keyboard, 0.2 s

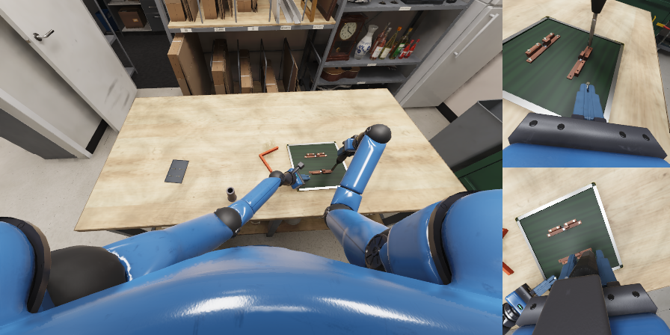R 448 651 474, 4 94 34, 99 0 -11, 37. L 293 789 409, 80 53 29, 33 0 -94, 2. Base. Camera 829, 0 86 52, 100 0 0

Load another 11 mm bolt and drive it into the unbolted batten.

R> d2 w1 x10 L> x1
